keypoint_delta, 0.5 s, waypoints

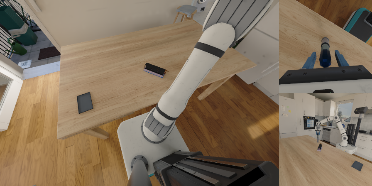R 436 455 545, 1 100 -1, -57 -1 -82, 58. Base. Camera 1396, 0 86 51, 100 0 0

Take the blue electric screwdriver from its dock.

R500504499477499468523500533
